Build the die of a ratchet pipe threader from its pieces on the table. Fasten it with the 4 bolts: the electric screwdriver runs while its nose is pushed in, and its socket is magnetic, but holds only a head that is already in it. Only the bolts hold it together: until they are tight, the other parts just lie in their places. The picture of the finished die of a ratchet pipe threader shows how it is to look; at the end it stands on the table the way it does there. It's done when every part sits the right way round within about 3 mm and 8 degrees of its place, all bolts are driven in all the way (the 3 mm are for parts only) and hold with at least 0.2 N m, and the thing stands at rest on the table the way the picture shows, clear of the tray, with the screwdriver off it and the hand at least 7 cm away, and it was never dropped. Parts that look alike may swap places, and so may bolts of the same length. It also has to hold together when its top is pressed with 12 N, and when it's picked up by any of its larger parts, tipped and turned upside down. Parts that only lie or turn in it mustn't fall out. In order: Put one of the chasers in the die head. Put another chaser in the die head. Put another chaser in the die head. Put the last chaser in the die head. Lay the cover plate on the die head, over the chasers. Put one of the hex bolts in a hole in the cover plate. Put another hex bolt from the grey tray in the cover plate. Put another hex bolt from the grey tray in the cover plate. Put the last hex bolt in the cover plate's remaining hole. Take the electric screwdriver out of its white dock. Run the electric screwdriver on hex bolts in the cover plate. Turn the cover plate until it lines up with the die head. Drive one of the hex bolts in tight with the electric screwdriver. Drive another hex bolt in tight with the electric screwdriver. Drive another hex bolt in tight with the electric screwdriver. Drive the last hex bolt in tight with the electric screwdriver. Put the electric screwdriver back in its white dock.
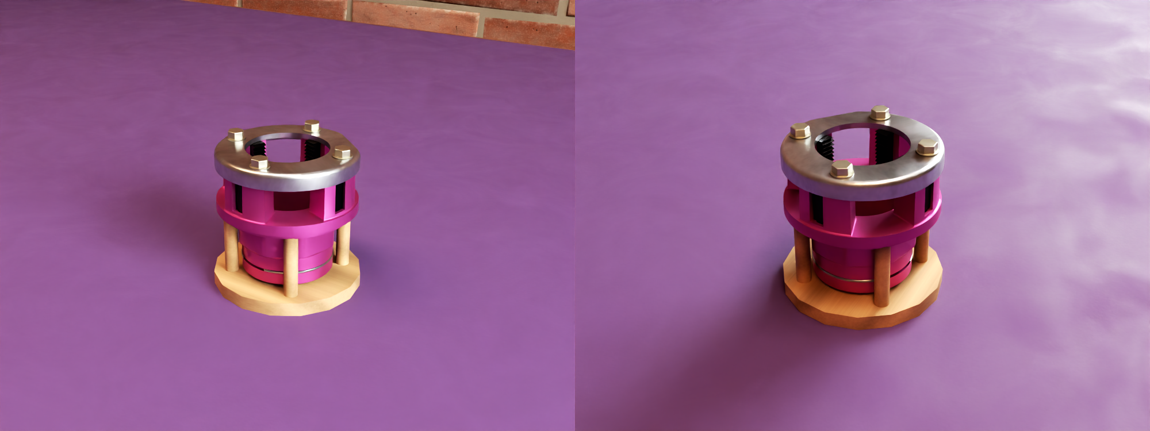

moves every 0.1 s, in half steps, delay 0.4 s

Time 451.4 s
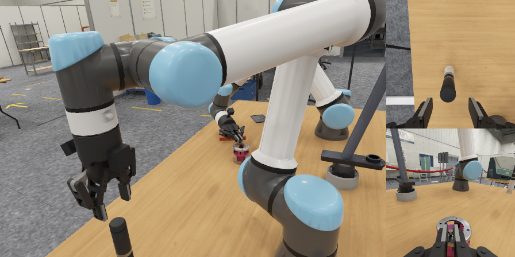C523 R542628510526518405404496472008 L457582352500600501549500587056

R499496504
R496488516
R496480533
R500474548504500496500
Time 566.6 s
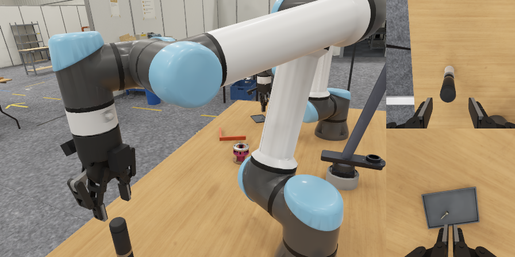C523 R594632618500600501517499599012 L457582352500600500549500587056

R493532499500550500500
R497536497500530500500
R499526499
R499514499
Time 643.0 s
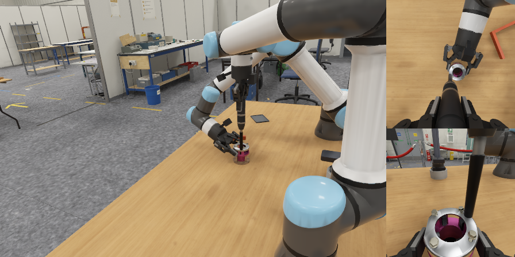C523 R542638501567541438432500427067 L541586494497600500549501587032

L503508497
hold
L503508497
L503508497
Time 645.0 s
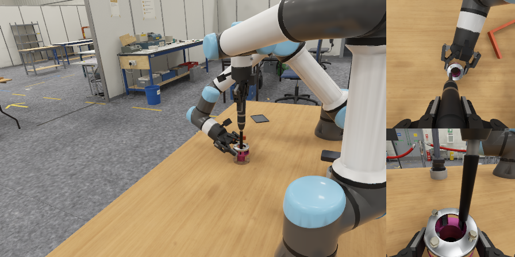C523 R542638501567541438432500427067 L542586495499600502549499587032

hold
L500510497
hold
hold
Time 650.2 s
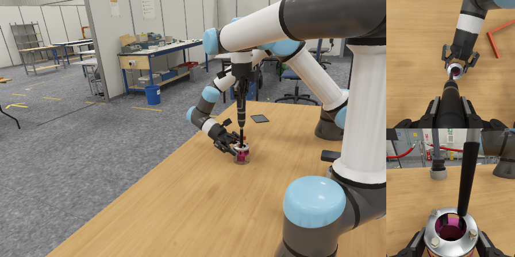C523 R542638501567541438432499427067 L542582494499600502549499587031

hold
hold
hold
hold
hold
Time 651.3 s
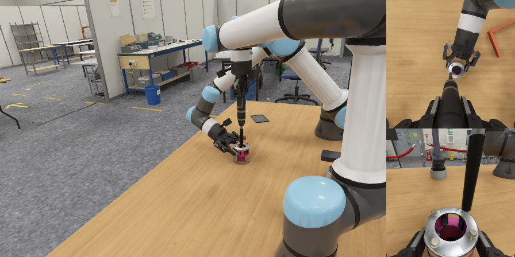C523 R542638501567541438432499427067 L542582494499600500549500587031

hold
hold
hold
hold
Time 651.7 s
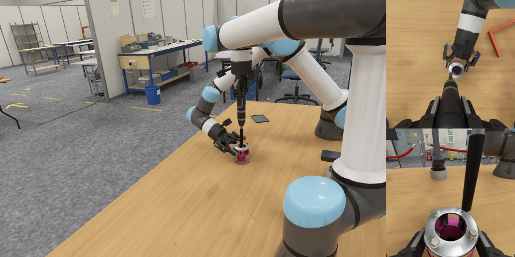C523 R542638501567541438432499427067 L542582494499600500549500587031

hold
hold
hold
hold
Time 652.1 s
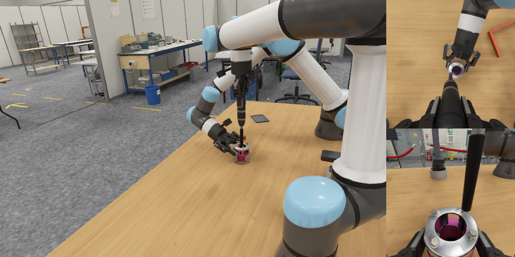C523 R542638501567541438432499427067 L542582494499600500549500587031

hold
hold
hold
hold
hold
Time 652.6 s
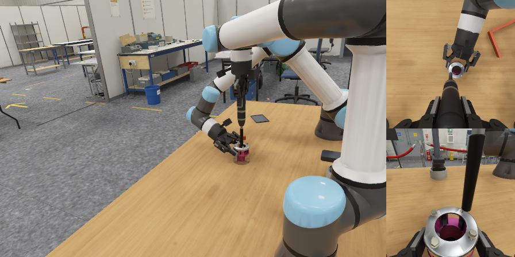C523 R542638501567541438432499427067 L542582494499600500549500587031

hold
hold
hold
hold
hold
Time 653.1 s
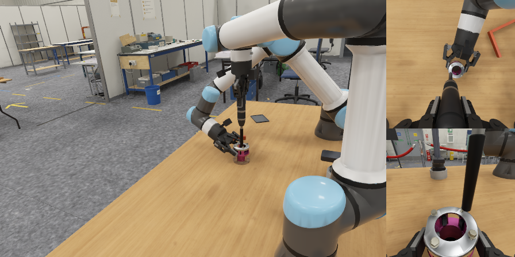C523 R542638501567541438432499427067 L542582494499600500549500587031

hold
hold
hold
hold
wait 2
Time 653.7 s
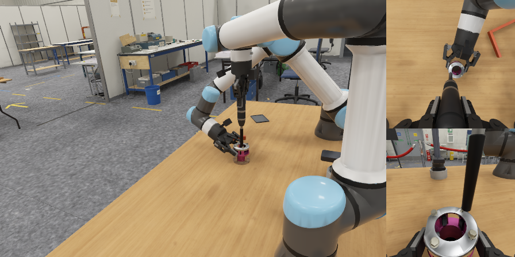C523 R542638501567541438432499427067 L542582494499600500549500587031

hold
hold
hold
hold
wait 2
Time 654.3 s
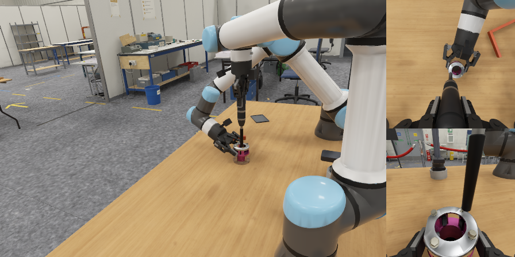C523 R542638501567541438432499427067 L542582494499600500549500587031

hold
hold
hold
hold
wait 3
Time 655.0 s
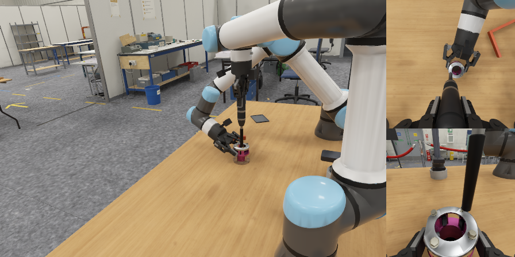C523 R542638501567541438432499427067 L542582494499600500549500587031

hold
hold
hold
hold
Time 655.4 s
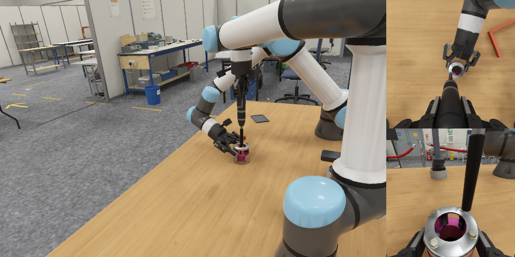C523 R542638501567541438432499427067 L542582494499600500549500587031

hold
hold
hold
hold
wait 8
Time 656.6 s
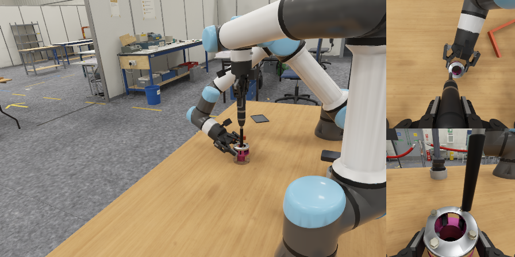C523 R542638501567541438432499427067 L542582494499600500549500587031

hold
hold
hold
L497498500
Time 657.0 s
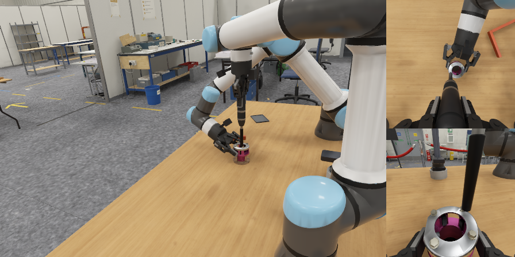C523 R542638501567541438432499427067 L542582494499600500549500587031

L497498500500500497500
L503498500
L506498500
L506498500
hold
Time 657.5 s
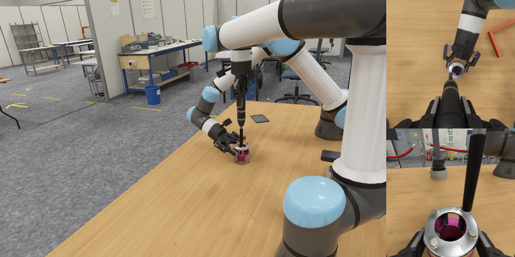C523 R542638501567541438432499427067 L542582494500600500549500587031

hold
hold
hold
hold
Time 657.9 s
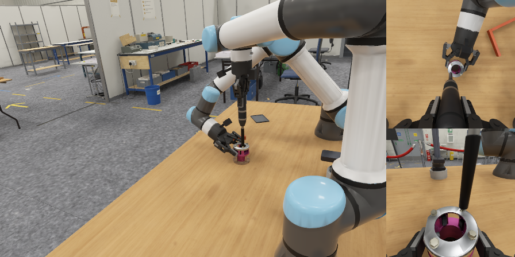C523 R542638501567541438432499427067 L543582494501600500549500587031

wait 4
L500500500
L500504500
L500506500
L499504501
L499504501
hold
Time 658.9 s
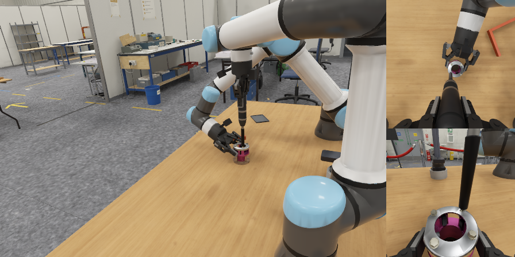C523 R542638501567541438432499427067 L543582494501600500549500587031

L500504500
L500504500
L500506500
hold
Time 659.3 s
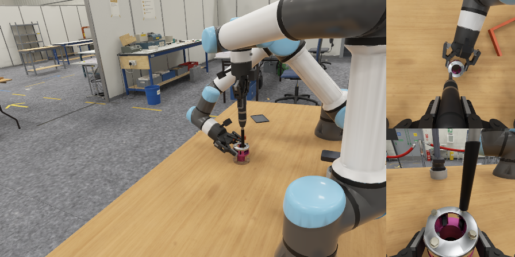C523 R542638501567541438432499427067 L543583494501600499549500587031

hold
L499504501
hold
L497506500
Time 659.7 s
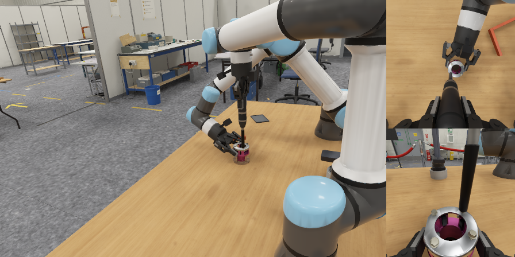C523 R542638501567541438432499427067 L543583494501600500549500587031

hold
hold
hold
L500506500
hold
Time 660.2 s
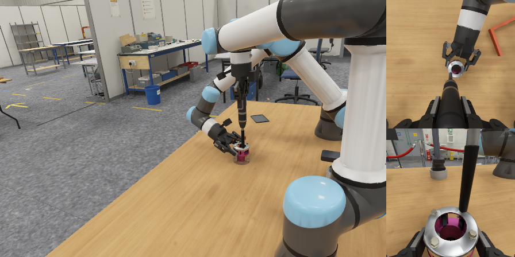C523 R542638501567541438432499427067 L542584494502600500549500587031

hold
L497506500
hold
hold
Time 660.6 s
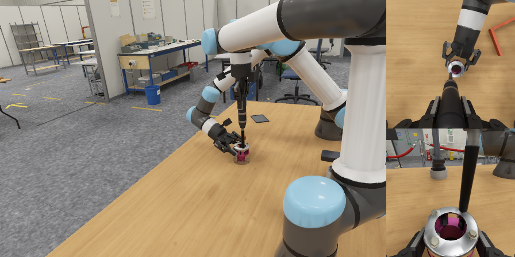C523 R542638501567541438432499427067 L543584494501600500549500587031

hold
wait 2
L499506501
hold
hold
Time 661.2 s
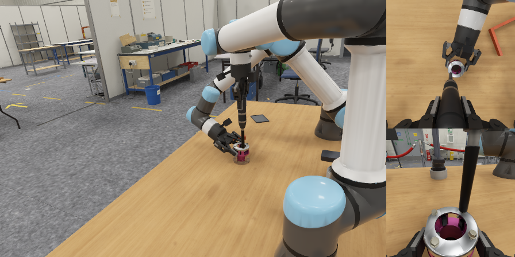C523 R542638501567541438432499427067 L542584494502600500549499587031

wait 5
L500506500
hold
hold
hold
hold
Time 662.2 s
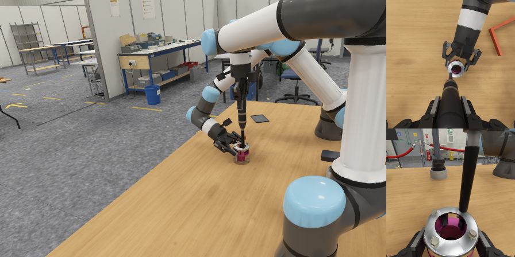C523 R542638501567541438432499427067 L542584494502600499549500587031

hold
hold
hold
hold
L497506500
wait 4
L499508501
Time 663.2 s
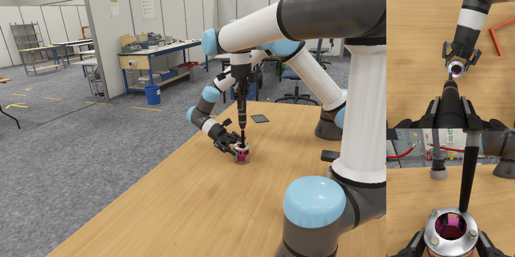C523 R542638501567541438432499427067 L542584494502600500549500587031

hold
L500506500
hold
hold
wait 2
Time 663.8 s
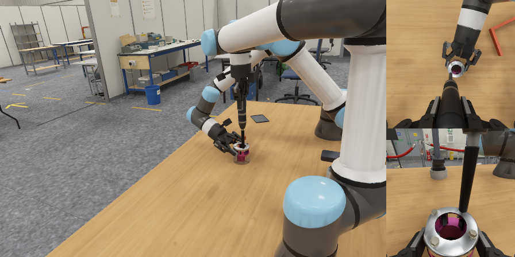C523 R542638501567541438432499427067 L542584494502600499549500587031

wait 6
L497498500
L497490500
L497488500
L500490500
L500488500
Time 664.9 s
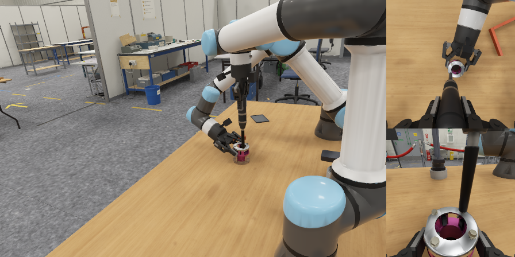C523 R542638501567541438432499427067 L542584494502600500549500587031

L500488500
L500490500
hold
hold
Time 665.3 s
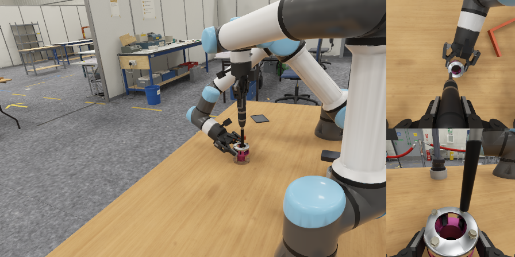C523 R542638501567541438432499427067 L542582494500600500549500587031

hold
hold
hold
hold
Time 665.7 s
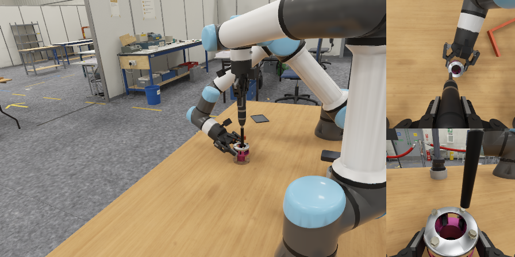C523 R542638501567541438432499427067 L542581494501600500549500587031

hold
hold
hold
hold
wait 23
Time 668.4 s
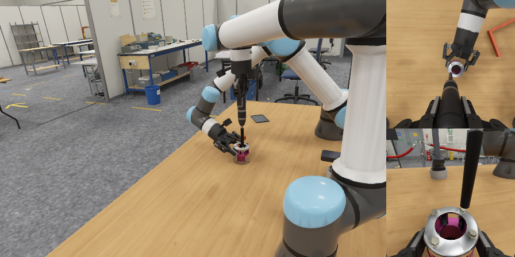C523 R542638501567541438432499427067 L542581494501600500549500587031

hold
hold
hold
hold
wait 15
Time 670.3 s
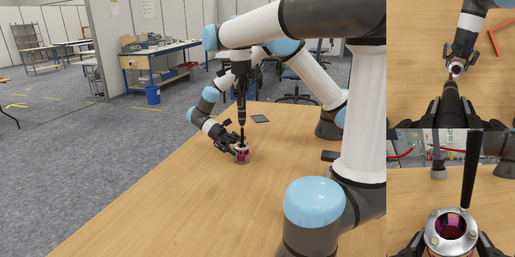C523 R542638501567541438432499427067 L542581494501600500549500587031

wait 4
L500502500
L499504501
L499504501
L500504500
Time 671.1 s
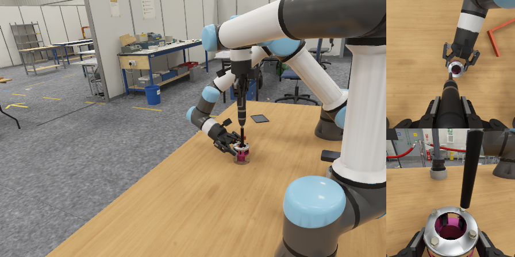C523 R542638501567541438432499427067 L542581494501600500549500587031

L500504500
L500502500
L500502500
L500504500
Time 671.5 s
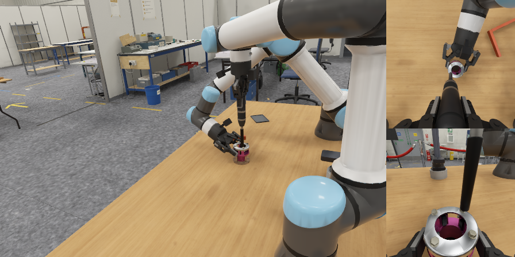C523 R542638501567541438432499427067 L542582494501600500549500587031

L500506500
hold
L500506500
hold
